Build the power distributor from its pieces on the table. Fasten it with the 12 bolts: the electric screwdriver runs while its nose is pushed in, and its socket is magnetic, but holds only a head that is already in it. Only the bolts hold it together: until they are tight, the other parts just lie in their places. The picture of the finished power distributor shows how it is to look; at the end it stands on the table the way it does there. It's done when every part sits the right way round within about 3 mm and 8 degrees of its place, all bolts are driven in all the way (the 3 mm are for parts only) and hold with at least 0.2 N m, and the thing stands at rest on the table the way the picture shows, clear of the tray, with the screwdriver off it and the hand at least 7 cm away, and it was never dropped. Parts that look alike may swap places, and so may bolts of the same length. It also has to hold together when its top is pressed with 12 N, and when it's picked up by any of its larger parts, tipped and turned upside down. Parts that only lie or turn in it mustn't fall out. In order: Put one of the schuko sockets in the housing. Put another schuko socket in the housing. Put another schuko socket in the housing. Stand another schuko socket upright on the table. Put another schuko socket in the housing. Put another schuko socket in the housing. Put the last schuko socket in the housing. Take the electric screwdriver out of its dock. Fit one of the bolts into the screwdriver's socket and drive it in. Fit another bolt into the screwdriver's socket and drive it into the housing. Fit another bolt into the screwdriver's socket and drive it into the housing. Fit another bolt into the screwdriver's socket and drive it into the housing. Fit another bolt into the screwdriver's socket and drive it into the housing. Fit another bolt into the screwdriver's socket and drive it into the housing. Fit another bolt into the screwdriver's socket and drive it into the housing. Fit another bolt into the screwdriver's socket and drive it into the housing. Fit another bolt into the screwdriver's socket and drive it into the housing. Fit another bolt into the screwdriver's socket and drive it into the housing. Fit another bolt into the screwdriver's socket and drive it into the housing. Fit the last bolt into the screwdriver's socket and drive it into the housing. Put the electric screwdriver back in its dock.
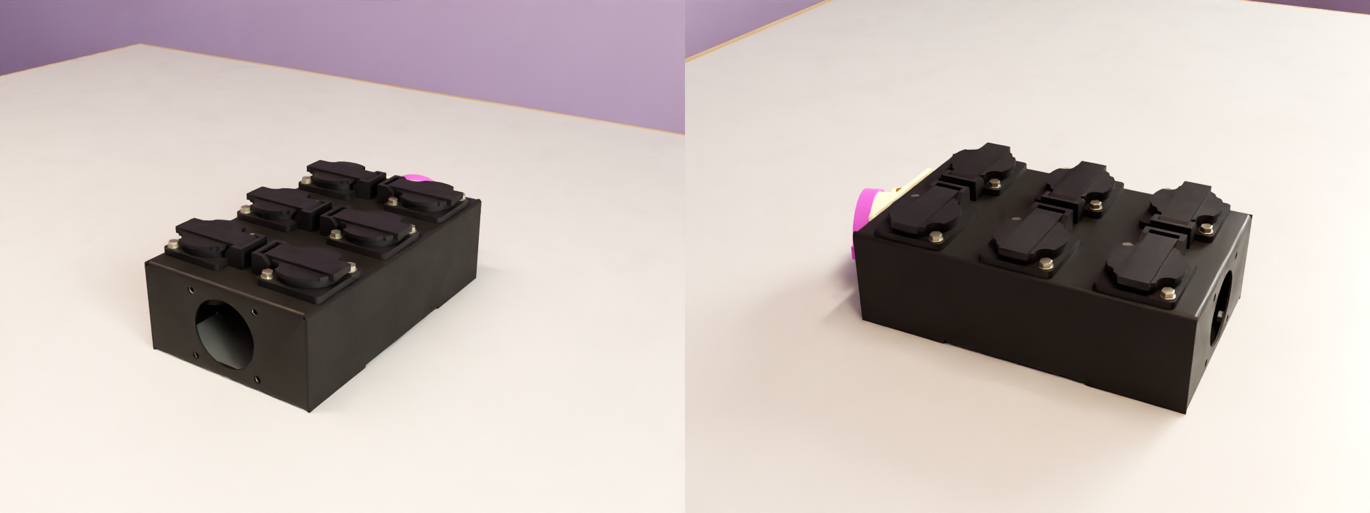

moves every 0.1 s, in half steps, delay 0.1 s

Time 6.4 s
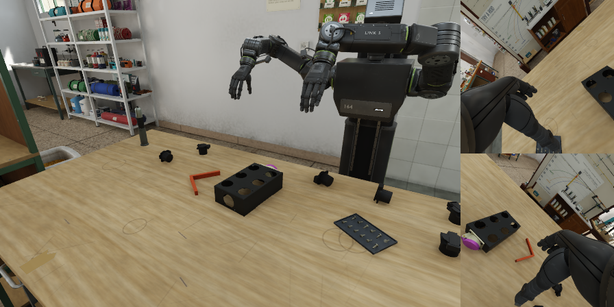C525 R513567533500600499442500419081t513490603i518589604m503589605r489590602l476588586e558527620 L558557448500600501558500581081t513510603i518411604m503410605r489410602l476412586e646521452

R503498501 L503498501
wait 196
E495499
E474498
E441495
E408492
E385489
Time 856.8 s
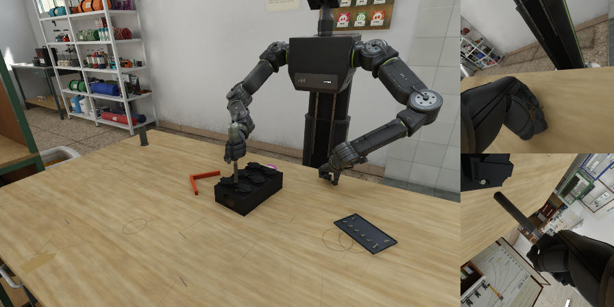C525 R490592439423510437563516424000t531555586i516528562m505526563r493522560l482523559e509575558 L595648482507600502523500403000t515468589i516454590m505463560r492466554l482467548e659571470

Lm500500497l501500498
L501500502t500498500i500502500r500500498l500500498
Lm500500497r500500498
Lr500500498l500500498
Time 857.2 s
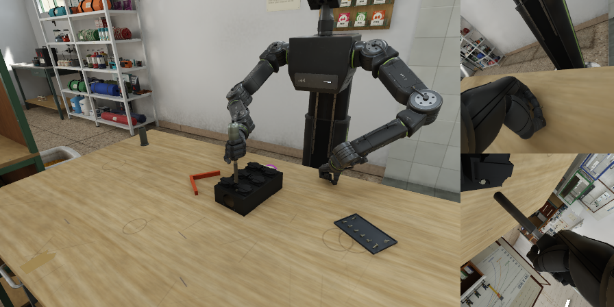C525 R490592439423510437563516424000t531555586i516528562m505526563r493522560l482523559e509575558 L595648482507600502523500403000t515467589i516454590m505463557r492467551l482467546e659571470

L501502502t500499500i500501500m500500497r500500498
Lr500499498l500499499
L500500503t500497499i500503499
Ri503509483 Lm500499499l500499499
Lm500499499r500499498
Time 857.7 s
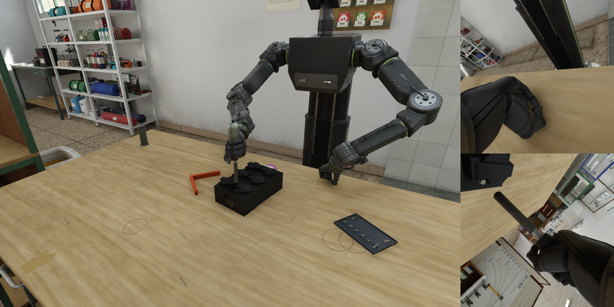C525 R490592439423510437563516424000t531555586i516528562m505526563r493522560l482523559e509575558 L595648482507600502523500403000t515467589i516455590m505463554r492466549l482466545e658571470

Li501503499m500499499l500499499
Rt497504497i502509483 Lm500500499l500499499
Lt501496499r500499499
hold
Rr499514483
Li500504498
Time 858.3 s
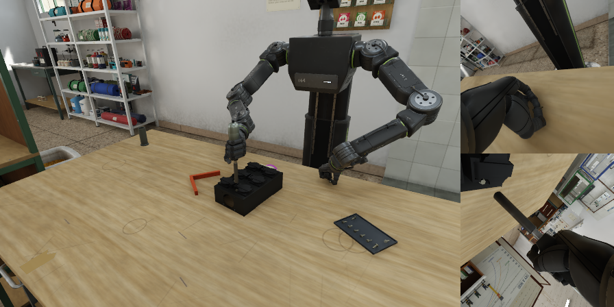C525 R490592439423510437563516424000t531555584i516528562m505526563r493523560l482523559e509575558 L595648482507600502523500403000t515467589i517455590m505462553r492464547l482465543e658571470

Rt498503499
Le512550533
hold
hold
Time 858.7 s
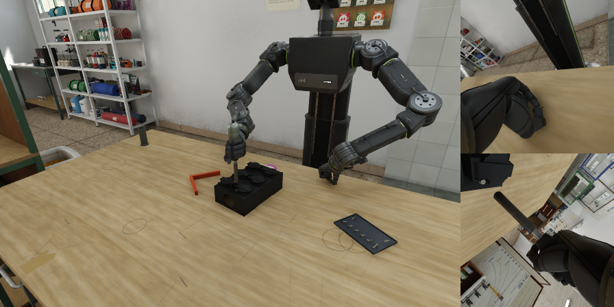C525 R490592439423510437563516424000t531555585i517528562m505526563r493523560l482523559e509575558 L594648482507600502523501403000t515467589i516455590m505462553r492464547l482465543e660575473

hold
L501500502t500497499i500503499
L501496502t500498500i500502499e496494495
L501492502m500500501
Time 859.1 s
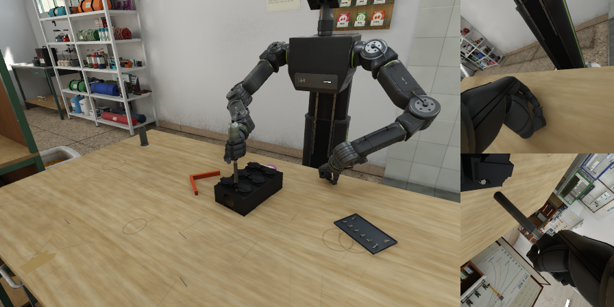C525 R490592439423510437563516424000t531555585i517528562m505526563r493523560l482523559e509575558 L594648482507600502523500403000t515467589i516455591m505462553r492464547l482465543e660576474

Ri501509483r498514482 L501488502t500499500r500500501l500501501e499484488
L497480500m500500502e494478485
L490474500r500500502e488474481
L482470499m500500502l501500501
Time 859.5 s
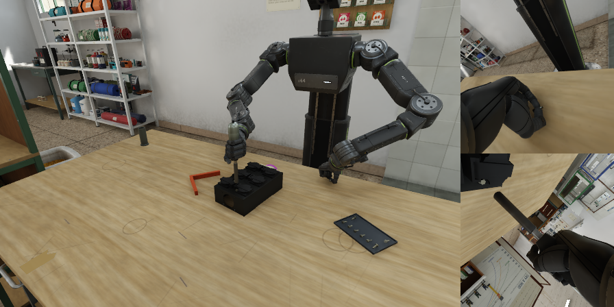C525 R490592439423510437563516424000t531555585i516528562m505526563r493523560l482523559e509575558 L594645482507600502523500403000t515467590i516455591m505462555r492464549l482466544e660573472

Rt497503498 L479470498e480476483
L484476499r500501501
Ri502509483 L490484500l500500501
hold
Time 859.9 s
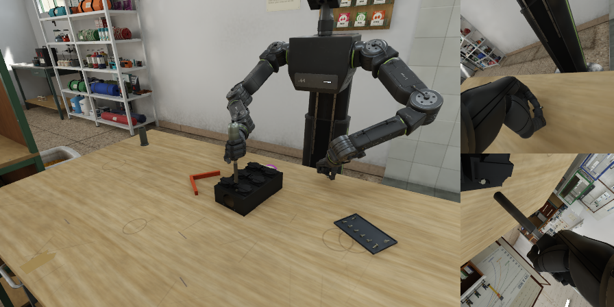C525 R490592439423510437563516424000t530555585i516528562m505526563r493523560l482523559e509575558 L591642481507600502523500403000t515467590i516455591m505463556r492465550l482466545e658570470

Lm500501501
Rt498503499
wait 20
Rt498504498
hold
hold
hold
Rl500511479
hold
hold
hold
hold
hold
hold
hold
Rt498504497
Ri503509483
hold
Rl499510480
Ri502509483
hold
hold
R506496505500498497500 L500498503500498503500
R520496510502496493500t498503499 L495498504496492511500
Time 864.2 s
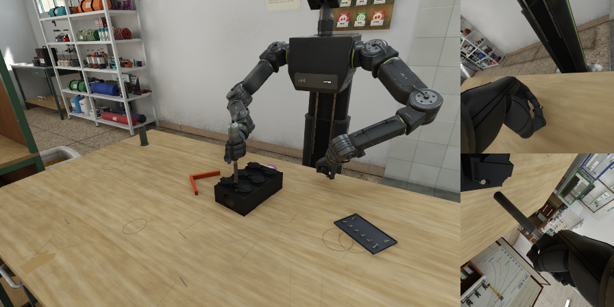C525 R490592439423510437564516425000t531555585i517528562m505526563r493523560l482523559e509575558 L591641481507600502523500403000t515467590i516455591m506464557r492465550l482466545e658570470

R536494515506492491500 L489500506493484520500
R553494521508490487500 L483500508489478533500
R565494524508486484500 L480502507485472541500
R576496528510484480500 L479502508482470546500
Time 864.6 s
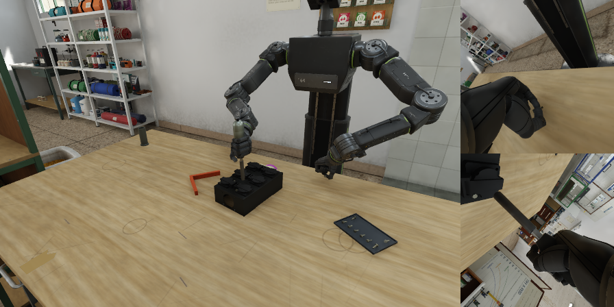C525 R500592442428518433569514429000t531555585i517528562m505526563r493523560l482523559e506574560 L587642482488599495536499407000t515467590i516455591m506464557r492465550l482466545e664570471

R581496529511482477500 L474500509479468546500
R584494530512482476500 L473500510476466545500
R584494530513480478500i501509483 L472500509473466545500
R588494532513480478500 L473502510472466546500
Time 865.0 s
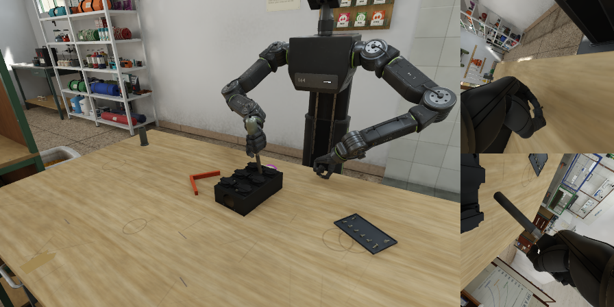C525 R512592445437529428577509436000t531555585i516528562m505526563r493523560l482523559e503571563 L583642482469593480552498414000t515467590i516455591m506464557r492465550l482466545e674570475

R588496532514480479500 L471502511471468544500
R588496532514480479500 L469500515469468543500
R585498531516482478500 L468500517468470541500
R584498532516482478500 L468500517465470541500
